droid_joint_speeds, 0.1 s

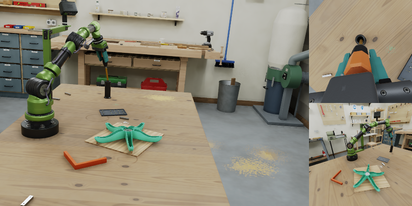R joints -58 47 41 46 -67 89 6, 198 589 264, 23 33 -92, 82 -57 0, 36. Camera 527 -1404 626, 1 95 -30, 100 2 7

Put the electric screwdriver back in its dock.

[0.11, 0.11, 0.24, 0.13, -0.21, -0.14, 0.20, 0.73]
